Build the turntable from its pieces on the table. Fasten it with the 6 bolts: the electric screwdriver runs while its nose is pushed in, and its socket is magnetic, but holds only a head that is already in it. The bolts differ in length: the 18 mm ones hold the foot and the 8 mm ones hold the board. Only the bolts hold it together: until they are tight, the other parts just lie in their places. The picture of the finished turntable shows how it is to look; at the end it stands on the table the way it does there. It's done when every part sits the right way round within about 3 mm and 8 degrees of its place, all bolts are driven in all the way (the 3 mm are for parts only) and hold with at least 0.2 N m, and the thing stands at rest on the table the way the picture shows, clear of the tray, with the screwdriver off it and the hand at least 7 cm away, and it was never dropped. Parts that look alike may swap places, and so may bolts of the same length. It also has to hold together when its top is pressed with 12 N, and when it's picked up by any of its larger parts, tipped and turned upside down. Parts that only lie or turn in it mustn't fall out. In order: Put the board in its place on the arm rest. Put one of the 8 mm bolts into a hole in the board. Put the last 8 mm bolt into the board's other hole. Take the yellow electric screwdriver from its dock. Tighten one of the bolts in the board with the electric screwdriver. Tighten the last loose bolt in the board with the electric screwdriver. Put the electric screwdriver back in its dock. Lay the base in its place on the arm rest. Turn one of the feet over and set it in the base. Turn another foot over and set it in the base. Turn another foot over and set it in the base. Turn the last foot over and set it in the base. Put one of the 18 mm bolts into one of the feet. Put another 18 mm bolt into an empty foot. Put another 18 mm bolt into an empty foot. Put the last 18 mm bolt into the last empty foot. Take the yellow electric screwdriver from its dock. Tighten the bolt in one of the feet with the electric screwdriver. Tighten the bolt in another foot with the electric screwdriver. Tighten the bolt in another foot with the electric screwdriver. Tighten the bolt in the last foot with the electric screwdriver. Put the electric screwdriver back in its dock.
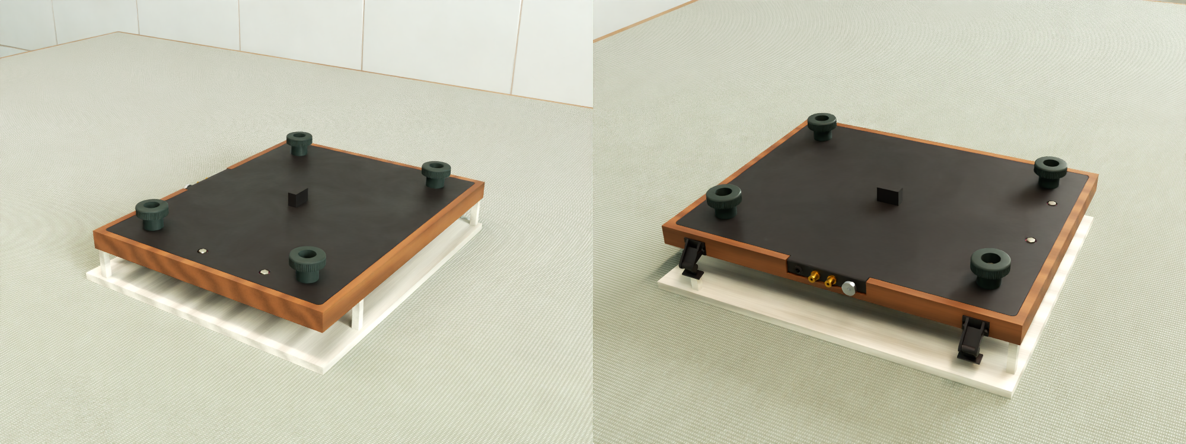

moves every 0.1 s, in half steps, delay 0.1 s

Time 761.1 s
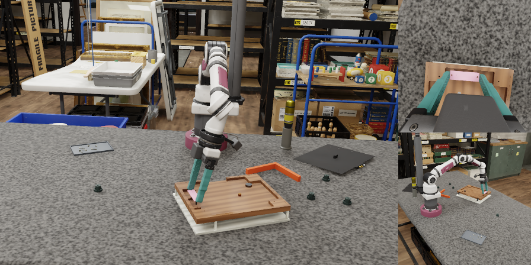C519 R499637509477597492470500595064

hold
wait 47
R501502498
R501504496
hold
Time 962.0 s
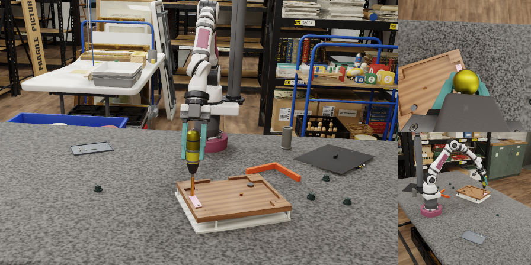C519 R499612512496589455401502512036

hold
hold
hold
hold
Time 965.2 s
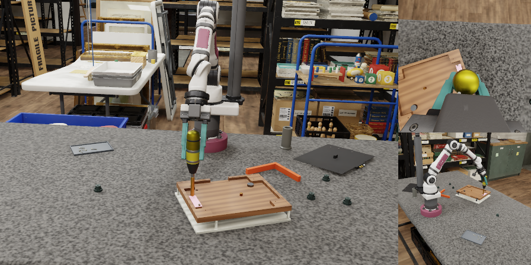C519 R499612512496589455401502512036

R497500501
R497492501
R497486501
R500482494
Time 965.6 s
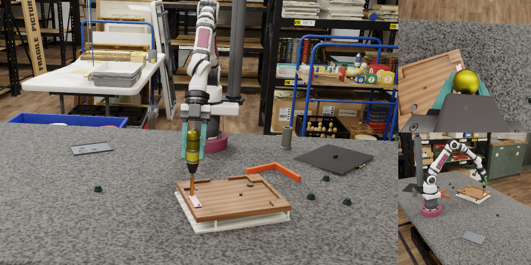C519 R499611512495590456401501512036

R502486488
R504492491
hold
hold
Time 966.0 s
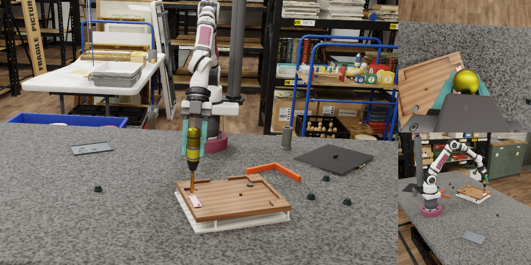C519 R499609510494590456401500513036

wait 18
R499500502
R500500504
R498500506
R498500506498500499500
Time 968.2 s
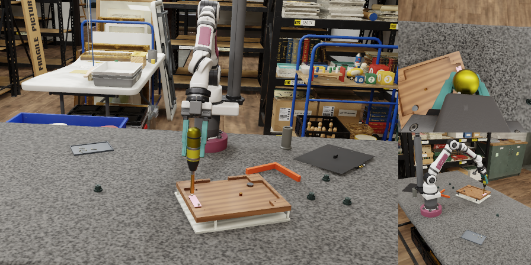C519 R499609511495590456401500512036

R501500503
R501500503499500502500
R499500504499500502500
R500500504
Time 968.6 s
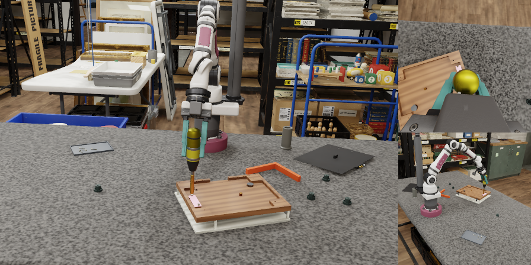C519 R499610512494589455401500512036

R500500504
R500500504
hold
hold
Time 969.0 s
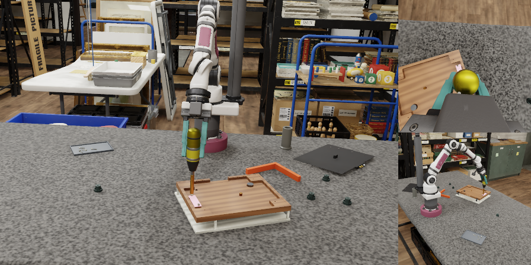C519 R499610512494589455401500512036

hold
R500498500498500499500
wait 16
R501498503
hold
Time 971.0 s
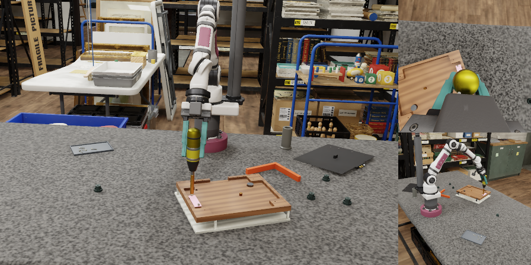C519 R499610512494589454401500513036

hold
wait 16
R500502500
R500504500
R500504500
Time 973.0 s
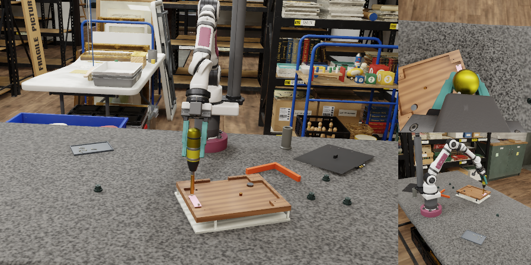C519 R499611513494589454401500512036

R500502500
R499502502
hold
R500500500
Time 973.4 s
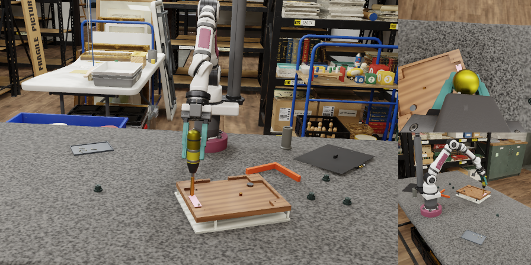C519 R499612513494589454401500512036

hold
hold
hold
hold
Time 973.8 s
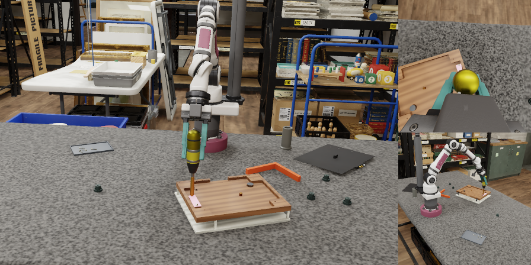C519 R499612513494589454401500513036

hold
hold
hold
hold
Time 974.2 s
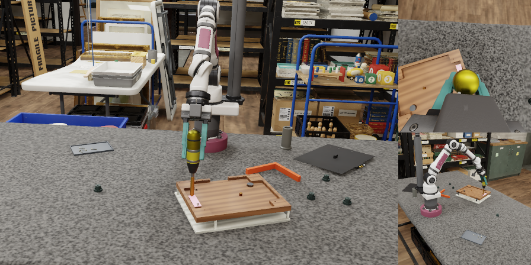C519 R499612513494589454401500512036

hold
hold
hold
hold
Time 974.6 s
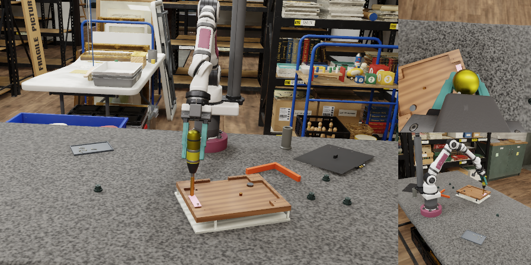C519 R499612513494589454401500512036

hold
hold
hold
hold
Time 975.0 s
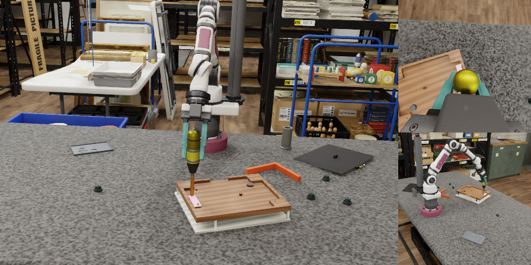C519 R499612513494589454401500512036

hold
hold
R500502500
R502506501
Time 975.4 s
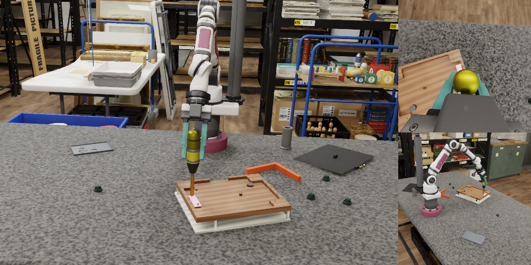C519 R499612513494589454401500512036

R501508498
R501510498
hold
hold
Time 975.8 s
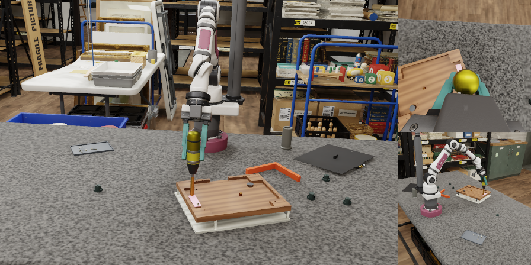C519 R499612513494589454401500512036

hold
hold
hold
hold
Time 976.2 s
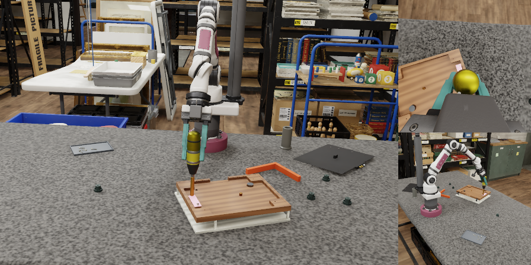C519 R499613513494589454401500512036

R501506498
hold
hold
hold
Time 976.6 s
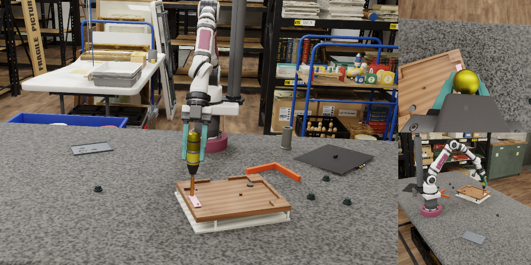C519 R499613513494589455401500512036

hold
hold
hold
hold
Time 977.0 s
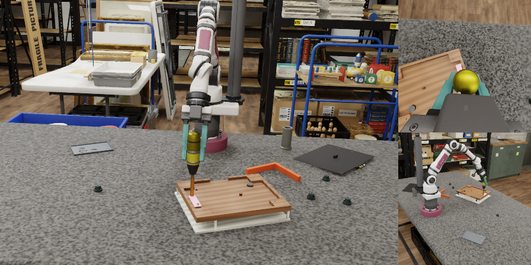C519 R499613513494589455401500512036

R500508500
hold
R500508500
hold
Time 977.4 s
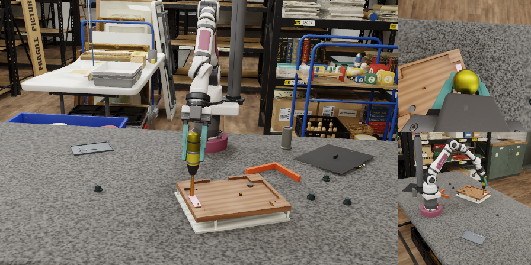C519 R499613513494589454401500512036

hold
hold
hold
hold
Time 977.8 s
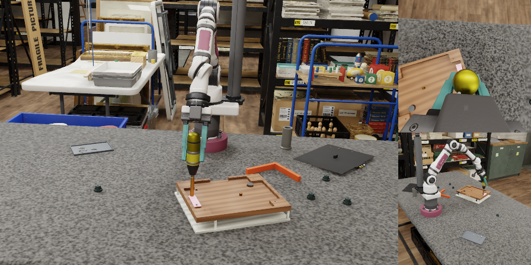C519 R499613513494589454401500512036

hold
hold
hold
R500508500
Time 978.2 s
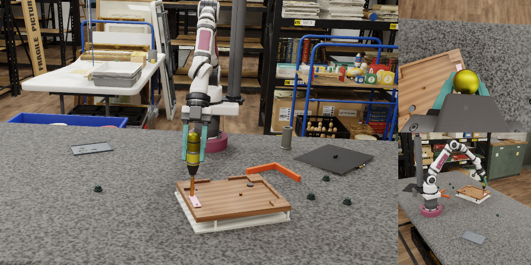C519 R499613513494589454401500512036

hold
hold
R502508501
hold
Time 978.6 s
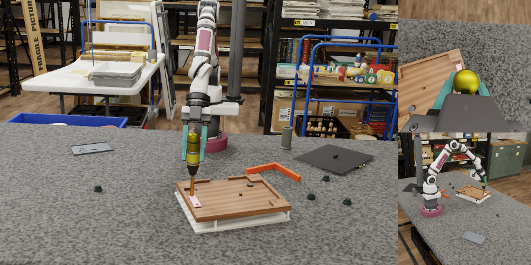C519 R499613513494589454401500512036

hold
hold
hold
hold
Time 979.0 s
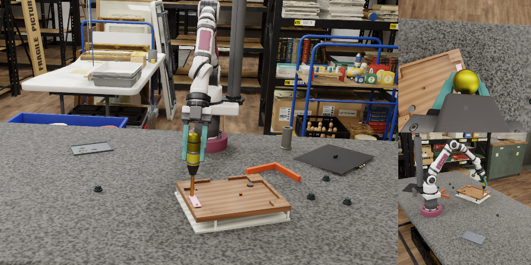C519 R499613513494589454401500512036

hold
hold
hold
hold
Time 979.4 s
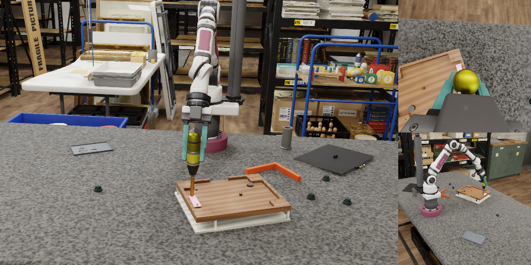C519 R499613513494589454401500512036

hold
hold
hold
hold
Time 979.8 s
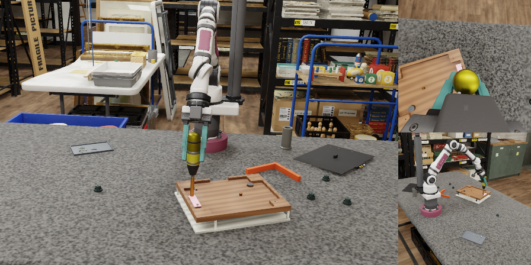C519 R499613513494589454401500512036

hold
hold
hold
R500504500501498498500
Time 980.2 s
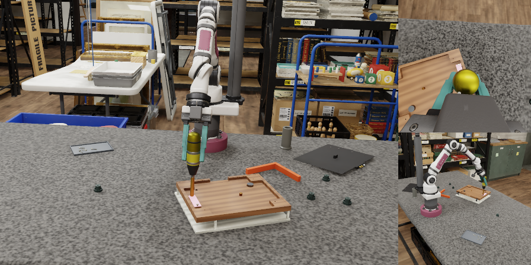C519 R499613513494589454401500512036

R500498500501494498500
R502494501500492500500
R500492500
R500490500
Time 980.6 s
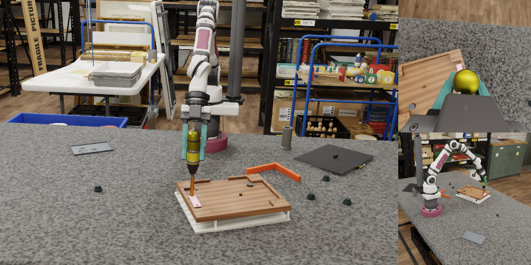C519 R499612513496589454400500509036

hold
hold
hold
hold
hold
